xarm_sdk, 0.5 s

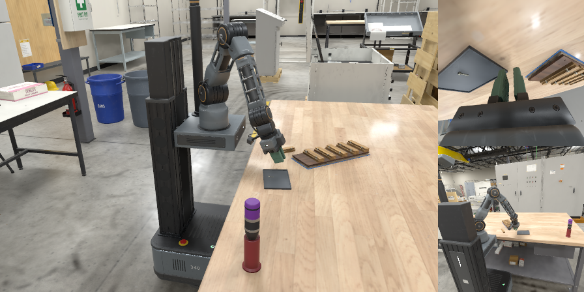R 391 -263 47, 40 6 -91, 22 96 16, 13. Base. Camera 471 -1516 616, -23 89 -38, 97 24 -3
arm.set_servo_cartesian([391.0, -263.3, 46.5, 170.3, 22.0, 163.7])
arm.set_gripper_position(116)
base.move(0.0, 0.0, 0.0)

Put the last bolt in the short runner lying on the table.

arm.set_servo_cartesian([372.5, -332.0, 46.6, 176.8, 41.3, 182.3])
